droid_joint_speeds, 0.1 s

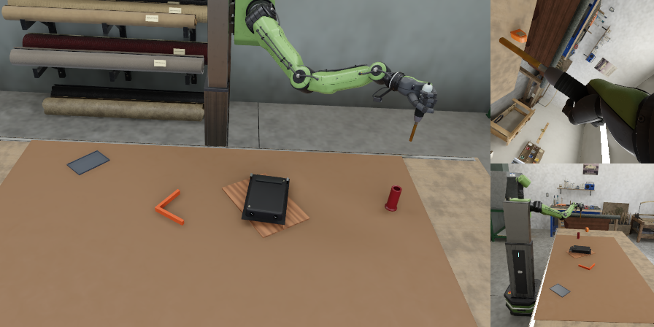R joints 46 52 62 -35 -57, 608 -738 1250, 15 -99 -5, 99 15 -5, 0, tips 35 64 103, 20 38 68, 5 37 67, -9 34 61. Torso joints 764. Base. Camera 9 -2008 1953, 1 80 -60, 100 2 4

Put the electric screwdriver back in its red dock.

[-0.06, 0.00, -0.05, 0.08, 0.04, 1.00, 0.000, 0.000, 0.000, 0.000, 0.000, 0.000, 0.000, 0.000, 0.000, 0.000, 0.000, 0.000, -0.101, 0.000, 0.000, 0.00]
